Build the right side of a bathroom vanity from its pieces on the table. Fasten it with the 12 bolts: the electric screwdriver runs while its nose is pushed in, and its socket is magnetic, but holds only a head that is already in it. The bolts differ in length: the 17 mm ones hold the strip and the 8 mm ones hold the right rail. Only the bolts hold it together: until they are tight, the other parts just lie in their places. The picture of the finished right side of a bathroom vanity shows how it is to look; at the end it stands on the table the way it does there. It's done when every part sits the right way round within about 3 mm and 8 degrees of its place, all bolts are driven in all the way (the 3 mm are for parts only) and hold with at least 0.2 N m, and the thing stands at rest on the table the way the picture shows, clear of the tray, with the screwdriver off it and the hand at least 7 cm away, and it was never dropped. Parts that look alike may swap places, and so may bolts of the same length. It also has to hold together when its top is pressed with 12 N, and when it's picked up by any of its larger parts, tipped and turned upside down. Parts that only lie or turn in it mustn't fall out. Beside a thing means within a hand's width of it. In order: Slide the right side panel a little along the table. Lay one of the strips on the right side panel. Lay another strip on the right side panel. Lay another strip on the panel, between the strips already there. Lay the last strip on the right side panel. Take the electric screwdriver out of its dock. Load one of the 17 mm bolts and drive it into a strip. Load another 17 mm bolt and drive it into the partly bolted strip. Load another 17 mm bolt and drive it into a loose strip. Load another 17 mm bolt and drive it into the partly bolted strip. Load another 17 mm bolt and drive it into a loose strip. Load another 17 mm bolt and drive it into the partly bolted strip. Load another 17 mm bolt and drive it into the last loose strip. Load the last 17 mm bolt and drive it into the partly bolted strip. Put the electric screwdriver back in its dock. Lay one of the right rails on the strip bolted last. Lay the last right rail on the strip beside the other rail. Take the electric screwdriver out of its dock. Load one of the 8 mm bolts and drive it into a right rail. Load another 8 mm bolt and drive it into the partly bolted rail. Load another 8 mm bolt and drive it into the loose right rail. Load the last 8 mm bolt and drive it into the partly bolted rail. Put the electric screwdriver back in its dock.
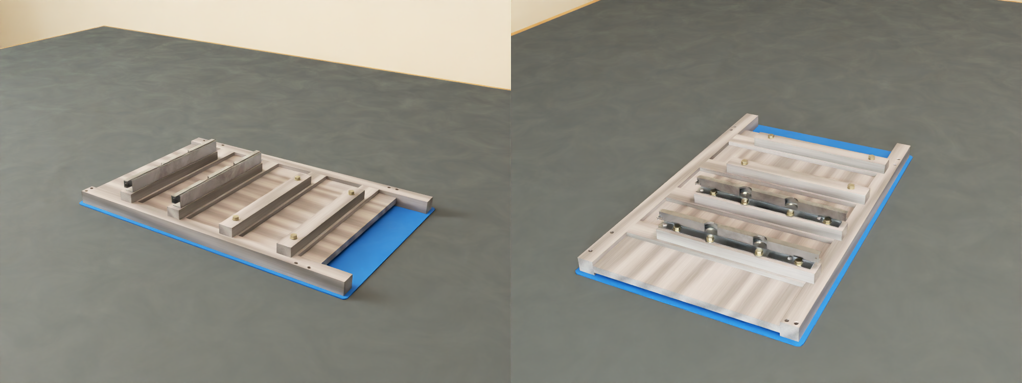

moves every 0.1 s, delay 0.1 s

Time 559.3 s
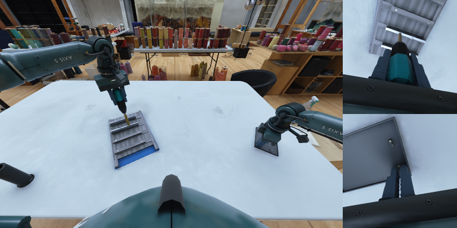C542 R607624328500600501441501419005e630551258 L443578355499600501416500446034e396527296 E500542

hold
hold
hold
hold
R502501499 L500503500
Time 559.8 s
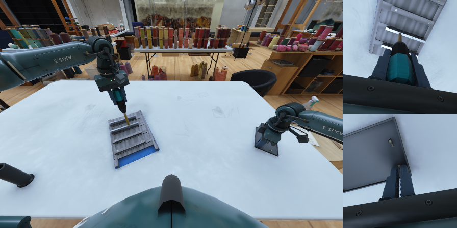C542 R607624328500600501441501419005e630551258 L443578355499600501416500446034e396527296 E500542

L500504500
R502501499 L500505500
R502501499500500500495 L500505500
L500505500
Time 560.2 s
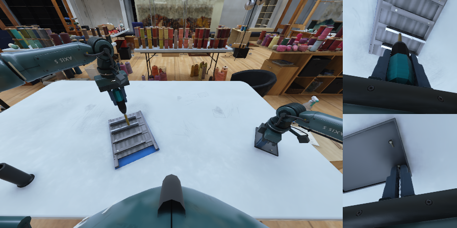C542 R607624328500600501441501419005e630550257 L443578355499600501416500446034e396527296 E500542

hold
hold
hold
hold
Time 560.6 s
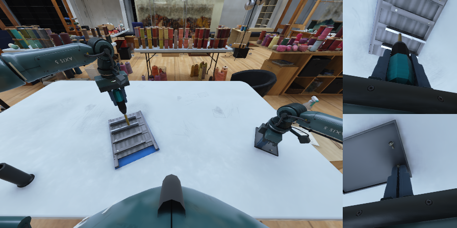C542 R608624327499600501441501419002e630550257 L443579355499600501416500446034e396528296 E500542

L500504500
hold
L500505500
hold
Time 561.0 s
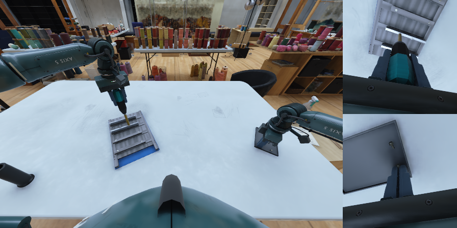C542 R608624327500600501441501419002e630550257 L443579355499600501416500446034e396528296 E500542

L500504500
hold
hold
hold
